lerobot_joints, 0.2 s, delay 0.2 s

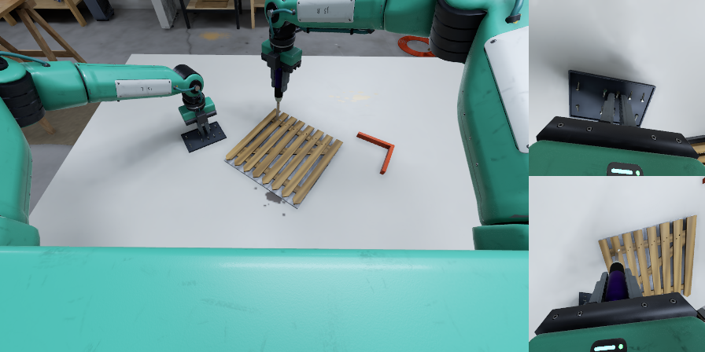R joints 105 8 -119 62 -64 74 86, 725 -42 177, 0 -1 -100, -64 -76 1, 29. L joints 90 33 -115 79 -85 66 75, 675 230 16, 0 0 -100, 51 -86 0, 10. Torso joints 585. Base. Camera 125 2 600, 52 0 -86, 1 -100 0
{"right_j1.pos": 105.1, "right_j2.pos": 7.8, "right_j3.pos": -119.5, "right_j4.pos": 61.7, "right_j5.pos": -63.7, "right_j6.pos": 74.3, "right_j7.pos": 86.4, "right_grip.pos": 27, "left_j1.pos": 90.2, "left_j2.pos": 33.0, "left_j3.pos": -114.9, "left_j4.pos": 78.6, "left_j5.pos": -84.5, "left_j6.pos": 65.8, "left_j7.pos": 74.8, "left_grip.pos": 9, "t1.pos": 584.8, "forward.pos": 0.0, "left.pos": 0.0, "turn_left.pos": 0.0}

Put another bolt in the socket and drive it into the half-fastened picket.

{"right_j1.pos": 105.0, "right_j2.pos": 7.8, "right_j3.pos": -119.3, "right_j4.pos": 61.5, "right_j5.pos": -63.4, "right_j6.pos": 74.6, "right_j7.pos": 86.2, "right_grip.pos": 0, "left_j1.pos": 91.8, "left_j2.pos": 33.8, "left_j3.pos": -114.4, "left_j4.pos": 79.8, "left_j5.pos": -84.0, "left_j6.pos": 67.2, "left_j7.pos": 74.9, "left_grip.pos": 0, "t1.pos": 584.9, "forward.pos": 0.0, "left.pos": 0.1, "turn_left.pos": 0.0}
